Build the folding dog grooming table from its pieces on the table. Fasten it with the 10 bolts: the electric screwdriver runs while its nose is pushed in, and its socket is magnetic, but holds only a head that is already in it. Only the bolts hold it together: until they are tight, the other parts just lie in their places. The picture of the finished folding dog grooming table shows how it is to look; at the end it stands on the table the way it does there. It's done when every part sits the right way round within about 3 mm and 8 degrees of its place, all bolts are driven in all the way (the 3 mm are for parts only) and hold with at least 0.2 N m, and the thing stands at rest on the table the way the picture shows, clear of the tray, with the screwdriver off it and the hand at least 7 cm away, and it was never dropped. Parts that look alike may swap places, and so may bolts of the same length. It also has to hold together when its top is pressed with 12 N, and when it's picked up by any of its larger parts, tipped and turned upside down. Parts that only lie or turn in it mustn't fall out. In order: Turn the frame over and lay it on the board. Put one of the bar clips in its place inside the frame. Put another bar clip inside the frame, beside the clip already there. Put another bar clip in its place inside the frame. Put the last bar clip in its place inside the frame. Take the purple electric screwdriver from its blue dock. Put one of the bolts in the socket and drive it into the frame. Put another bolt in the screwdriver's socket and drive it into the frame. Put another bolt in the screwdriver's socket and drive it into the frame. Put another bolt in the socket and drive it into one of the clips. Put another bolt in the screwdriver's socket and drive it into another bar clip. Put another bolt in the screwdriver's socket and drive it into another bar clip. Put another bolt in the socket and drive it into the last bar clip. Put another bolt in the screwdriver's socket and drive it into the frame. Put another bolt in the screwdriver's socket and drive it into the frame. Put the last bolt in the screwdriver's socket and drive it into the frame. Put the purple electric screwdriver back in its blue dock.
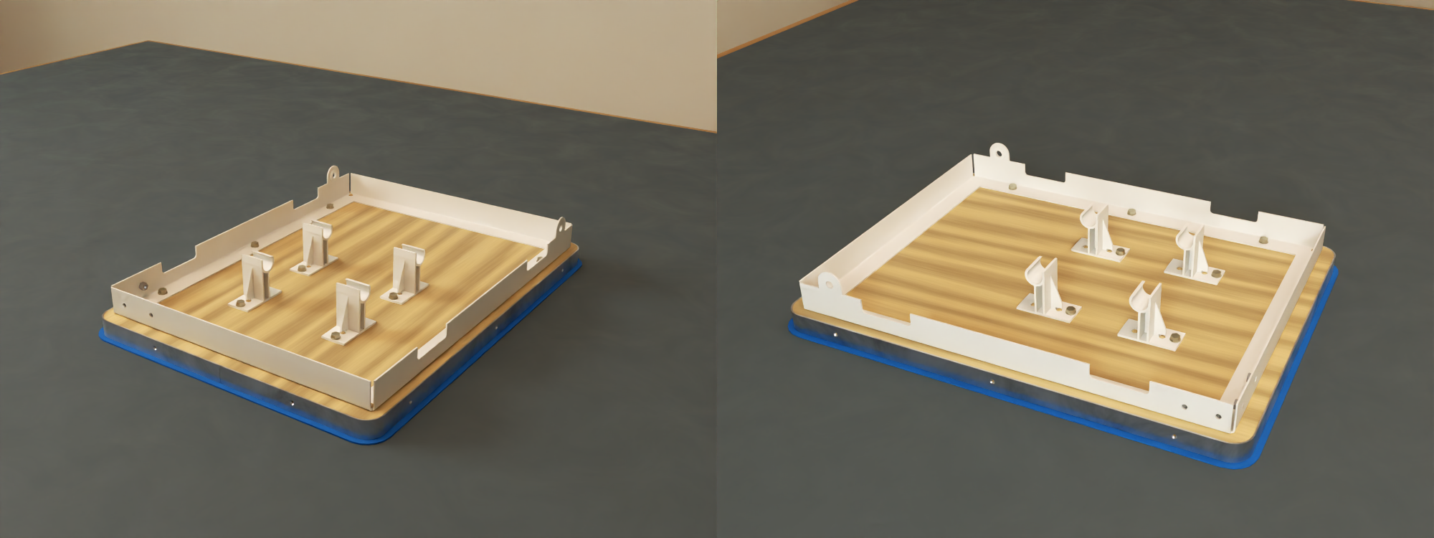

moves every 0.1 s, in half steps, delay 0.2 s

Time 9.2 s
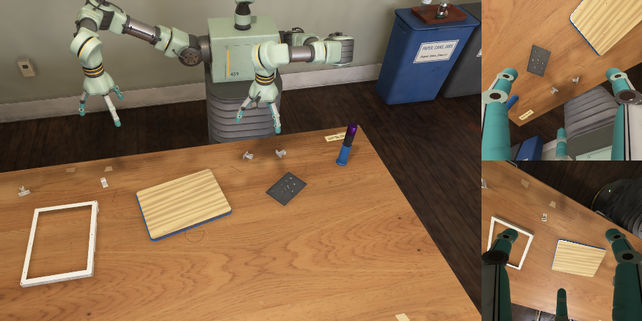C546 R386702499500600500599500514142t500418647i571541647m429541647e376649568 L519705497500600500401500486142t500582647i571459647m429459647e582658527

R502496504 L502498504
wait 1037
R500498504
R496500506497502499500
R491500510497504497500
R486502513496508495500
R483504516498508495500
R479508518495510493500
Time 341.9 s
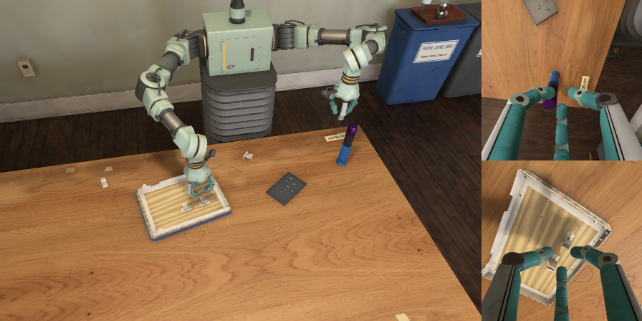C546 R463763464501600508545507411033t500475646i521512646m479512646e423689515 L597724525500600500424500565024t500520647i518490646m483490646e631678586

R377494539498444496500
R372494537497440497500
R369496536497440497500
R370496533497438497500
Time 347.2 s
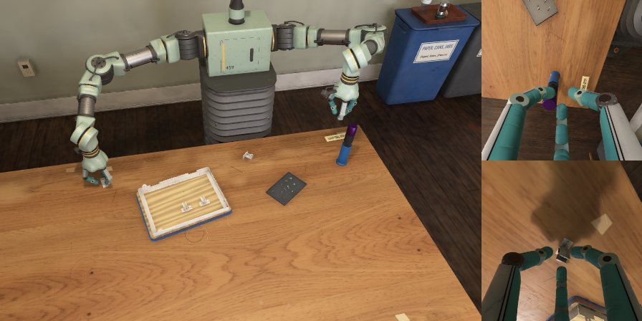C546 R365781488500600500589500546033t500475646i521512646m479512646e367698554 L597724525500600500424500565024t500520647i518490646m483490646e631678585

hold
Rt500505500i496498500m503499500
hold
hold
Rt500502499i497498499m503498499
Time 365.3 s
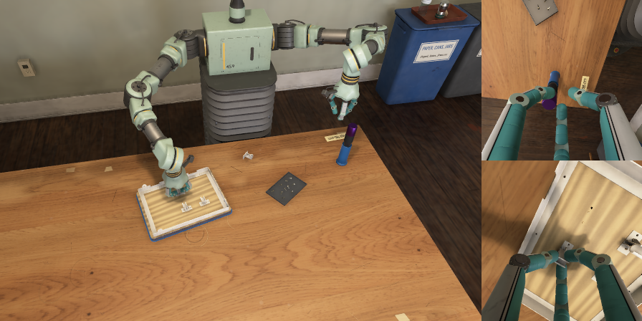C546 R442778474497598522541521411011t500486644i512506644m488507643e409700520 L597724526500600500424500565024t500520647i518490646m483490646e631678586

Rt501503499
Rt501503499
Rt501503499
Rt501503499
Rm510498496
Rt501504499
Rt501504499
Rt501504499
Rt501503498
Rt501503498
Rt501503498
Rt501503499
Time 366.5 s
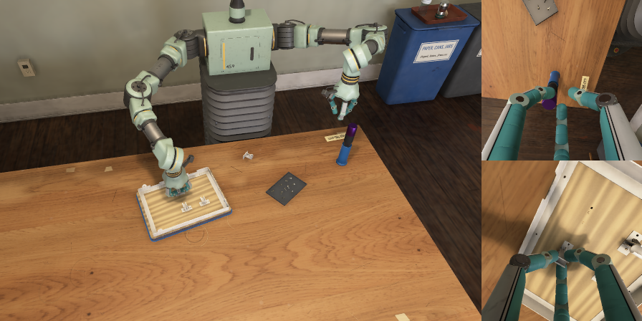C546 R442779474497597522541521411011t500486644i512506644m488506644e409700520 L597724526500600500424500565024t500520647i518490646m483490646e631678586

Rt501503499
Rt501503499
Rt501504499i489498495
Rt501504499
Rt501503499
Rt501503498
Rt501504498
hold
Rt501503499
Rt501503499
Rt501503499
Rt501503499
Rt501504499
Rt501504499
Rt501504498
Rt501504498
Rt501503498
Rt501503499
Rt501503499
Rt501503499
Rt501504498
Rt501504498
Rt501504498
Rt501503499
Rt501503499
Rt501503499
Rt501503499
Rt501504498
Rt501504498
Rt501504498
Rt501503499
Rt501503499
Rt501503499
Rt501503499
Rt501503499
R497500503t501504498
R497496503t501504498m509498495
R498492505496500500500t501504498
R496488506492498497500t501503499
R495488509487498495500t501503499
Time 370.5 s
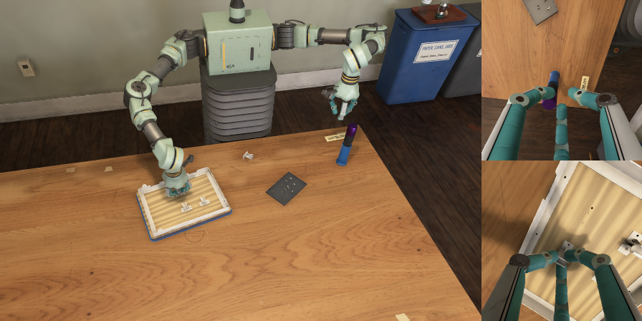C546 R442778474497597522541521411011t500486644i512506644m488506644e409700520 L597724525500600500424500565024t500520647i518490646m483490646e631678586

R495492509486498493500t501503499e468494516
R497496508489500494500t501503499
Rt501502499i489497495m510498496
Rt501502499
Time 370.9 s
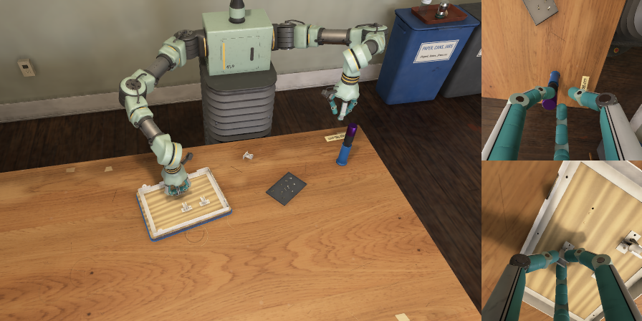C546 R441777475499599516542515411011t500487644i512507644m487507643e403699522 L597724525500600500424500565024t500520647i518490646m483490646e631678586

Rt501502499
Rt501503499
Rt501503499
Rt501503499
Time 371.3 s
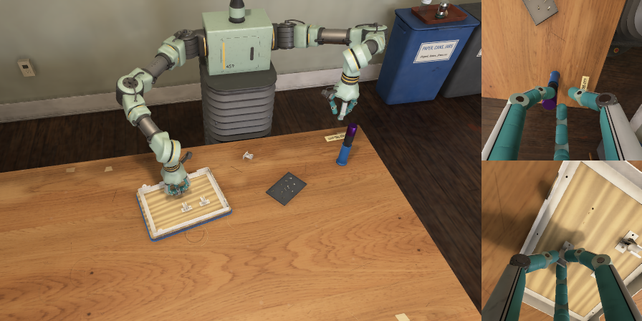C546 R441777475501599514542512410011t500487644i512507644m487507644e402699523 L597724525500600500424500565024t500520647i518490646m483490646e631678586

Rt501502499
Rt501502499
Rt501502499
Rt501502499
Rt501502499
Rt501502499
Rt501502499
Rt501502499
Rt501502499
Rt501502499
Rt501502499
Rt501502499m511498495
Rt501502499
Rt501502499
Rt501502499i488497495
Rt501502499
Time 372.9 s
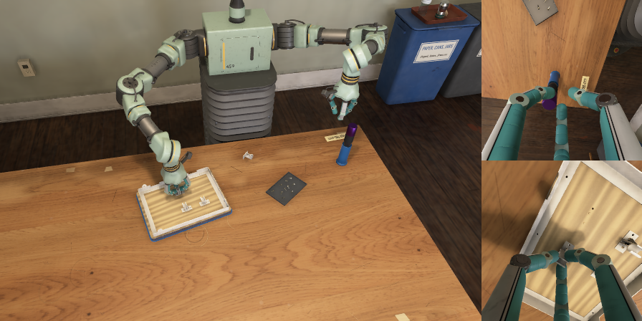C546 R441777475501599514542512410011t500487644i512507644m488507644e402699523 L597724525500600500424500565024t500520647i518490646m483490646e631678586

Rt501502498
Rt501502499i488497494
Rt501502499
Rt501502499
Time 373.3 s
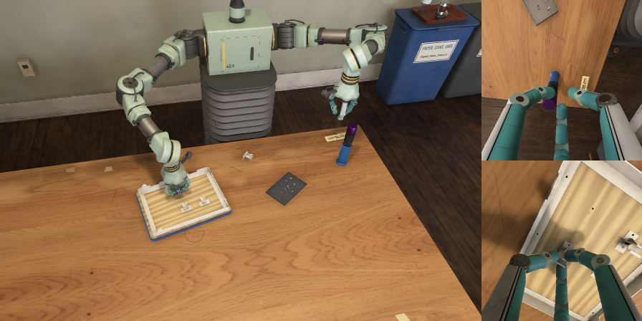C546 R441777475501599514542512410011t500487644i512507644m487507644e402699523 L597724525500600500424500565024t500520647i518490646m483490646e631678586

Rt501502499
Rt501502499
Rt501502499
Rt501502499
Rt501502499
Rt501502499
Rt501502499
Rt501502499
Rt501502499
Rt501502499
Rt501502499
Rt501502499
Rt501502499
Rt501502499
Rt501502499
Rt501502499
Rt501502499
Rt501502499
Rt501502499
Rt501502499
Rt501502499
Rt501502499i488496493
Rt501502499
Rt501502499
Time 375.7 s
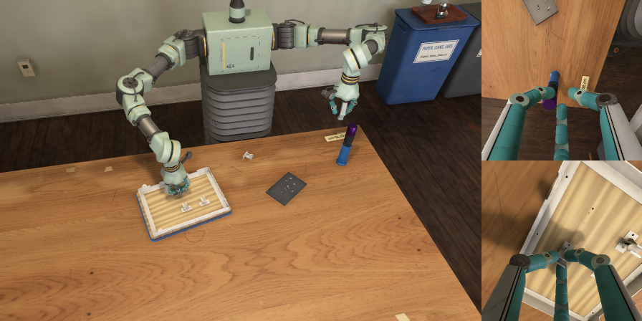C546 R441777475501599514542512410011t500487644i512507644m487507644e402699523 L597724525500600500424500565024t500520647i518490646m483490646e631678586

Rt501502499i488497494
Rt501502499
Rt501502499
Rt501502499
Rt501502499
Rt501502499
Rt501502499
Rt501502499
Rt501502499
Rt501502500
Rt501502500
Rt501502499
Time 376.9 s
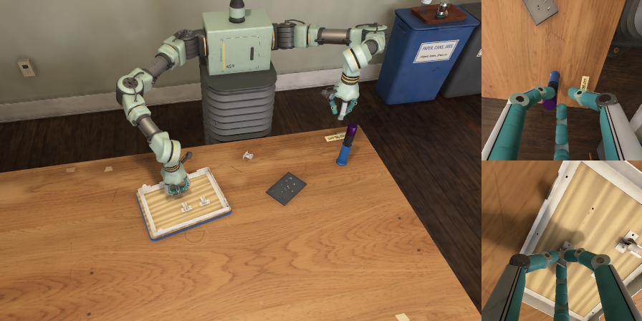C546 R441777475501599514542512410011t500487644i512506644m487507644e402699523 L597724525500600500424500565024t500520647i518490646m483490646e631678586

Rt501502499m511499495
Rt501502499
Rt501502499
Rt501502499
